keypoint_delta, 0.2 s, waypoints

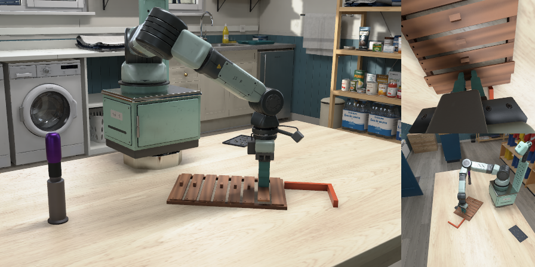R 178 444 1278, 2 100 0, 12 0 99, 17. Camera 1243, 0 24 97, 100 -1 0

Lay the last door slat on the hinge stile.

R499506499501500507499500496
